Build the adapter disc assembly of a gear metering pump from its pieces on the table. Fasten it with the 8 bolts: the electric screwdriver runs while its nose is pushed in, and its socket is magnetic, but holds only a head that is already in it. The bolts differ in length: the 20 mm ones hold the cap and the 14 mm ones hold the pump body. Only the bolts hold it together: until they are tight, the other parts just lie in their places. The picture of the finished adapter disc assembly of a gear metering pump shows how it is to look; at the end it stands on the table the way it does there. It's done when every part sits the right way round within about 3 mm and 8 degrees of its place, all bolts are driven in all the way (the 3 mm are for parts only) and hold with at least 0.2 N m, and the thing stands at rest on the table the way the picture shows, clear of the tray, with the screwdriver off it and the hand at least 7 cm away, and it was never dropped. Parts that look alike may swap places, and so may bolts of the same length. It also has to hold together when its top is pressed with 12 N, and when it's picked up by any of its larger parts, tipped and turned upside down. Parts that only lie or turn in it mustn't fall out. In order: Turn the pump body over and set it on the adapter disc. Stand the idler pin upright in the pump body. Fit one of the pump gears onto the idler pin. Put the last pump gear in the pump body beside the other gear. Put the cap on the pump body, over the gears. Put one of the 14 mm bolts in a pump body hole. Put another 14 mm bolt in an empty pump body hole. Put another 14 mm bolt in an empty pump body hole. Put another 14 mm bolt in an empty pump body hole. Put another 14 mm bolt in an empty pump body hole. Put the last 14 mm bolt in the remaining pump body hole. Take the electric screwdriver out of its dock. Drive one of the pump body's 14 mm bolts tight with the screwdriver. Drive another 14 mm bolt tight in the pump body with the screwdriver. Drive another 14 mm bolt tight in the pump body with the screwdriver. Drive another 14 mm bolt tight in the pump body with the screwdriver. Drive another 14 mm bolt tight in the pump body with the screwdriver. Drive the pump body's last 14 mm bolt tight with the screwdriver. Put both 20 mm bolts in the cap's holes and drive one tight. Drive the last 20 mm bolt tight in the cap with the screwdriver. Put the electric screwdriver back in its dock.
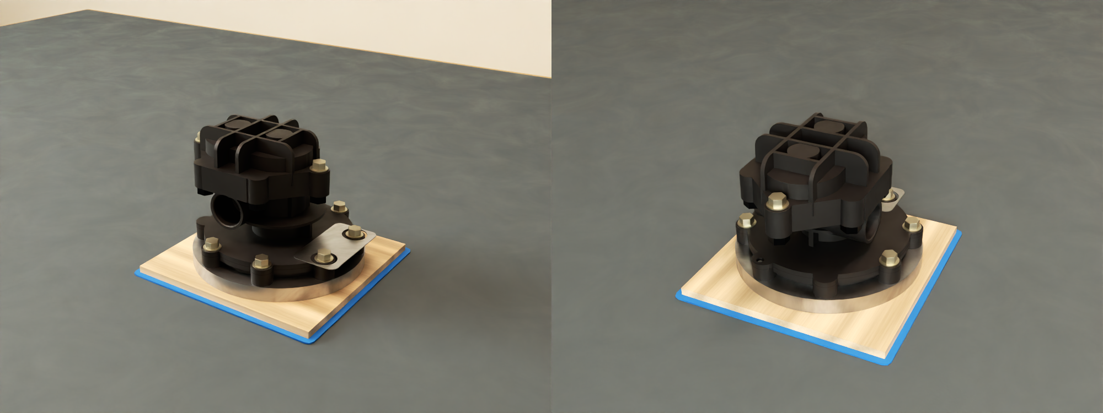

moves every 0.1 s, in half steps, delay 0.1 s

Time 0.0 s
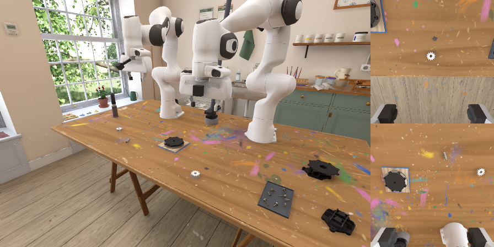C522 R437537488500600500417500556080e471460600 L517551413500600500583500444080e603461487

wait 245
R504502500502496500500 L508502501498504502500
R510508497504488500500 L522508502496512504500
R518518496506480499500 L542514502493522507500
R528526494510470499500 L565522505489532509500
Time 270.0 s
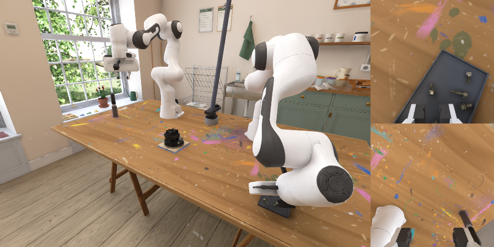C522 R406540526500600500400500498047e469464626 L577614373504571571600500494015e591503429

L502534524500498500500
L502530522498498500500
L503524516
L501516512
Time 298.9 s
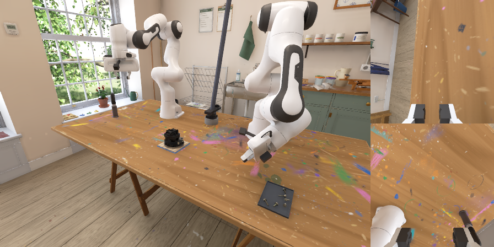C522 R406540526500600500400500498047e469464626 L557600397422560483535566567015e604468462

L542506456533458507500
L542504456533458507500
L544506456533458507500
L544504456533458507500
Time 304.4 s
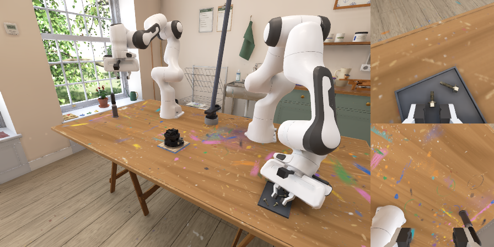C522 R406540526500600500400500498047e469464626 L579620366440571463447500585015e604484440

L492510495
L496506498
hold
L500502500
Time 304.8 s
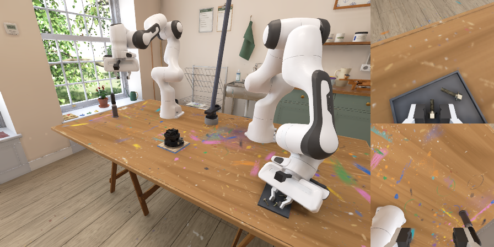C522 R406540526500600500400500498047e469464626 L577622365440571463447500585015e603486438

L502502500
L502502500
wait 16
L500502500500500500484
hold
hold
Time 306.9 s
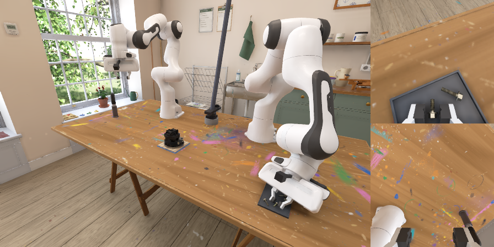C522 R406540526500600500400500498047e469464626 L577622365440571463447500585014e603486438

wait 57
L500498500
L500484500
L496464500
L485446507494510497500
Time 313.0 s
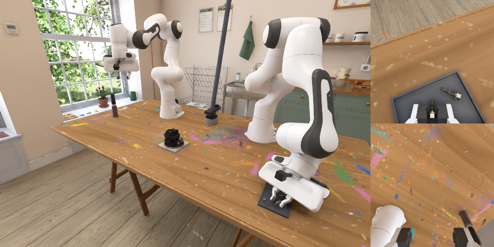C522 R406540526500600500400500498047e469464626 L577620365440571463447500585010e604486438

L469444519487522491500
L450460528481532486500
L439480533477540484500
L435492538472544482500
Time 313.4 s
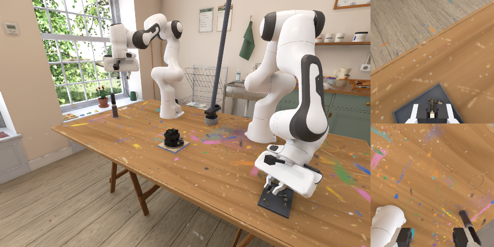C522 R406540526500600500400500498047e469464626 L571611369439571465460510591010e602479446

L439494537472546482500
L437494539473546484500
L439494541473544484500
L441492543473544484500
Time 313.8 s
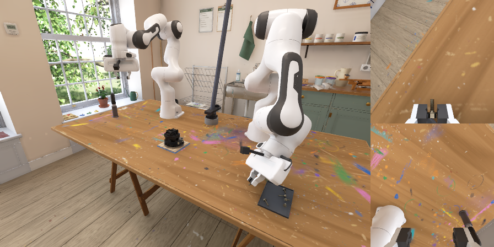C522 R406540526500600500400500498047e469464626 L557609377437573471498536593010e598477450

L444494545475544486500
L448494545475544486500
L446494547473546486500
L448492549471546488500
